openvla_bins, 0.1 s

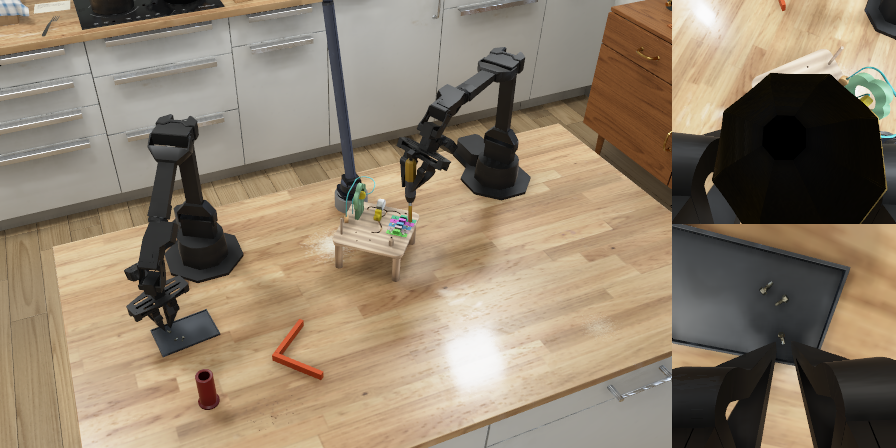R -420 247 1752, 1 77 64, -72 45 -53, 14. L 190 -99 1832, -33 88 34, -66 -47 58, 28. Camera 1310, -1 -78 -63

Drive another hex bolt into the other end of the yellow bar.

128 129 129 127 124 125 28 128 128 128 128 128 128 87
